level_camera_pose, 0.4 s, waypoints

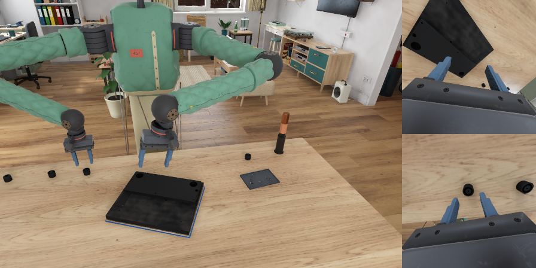R -510 695 918, 0 100 -1, -96 0 -29, 48. L -156 539 708, -25 97 -5, -90 -25 -35, 80. Base. Camera 758, 1 51 86, 100 -1 0
R372674480500600499404500471048 L461635427475597495410475465080 B500500500

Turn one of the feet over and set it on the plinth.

R372674479500600499404500471048
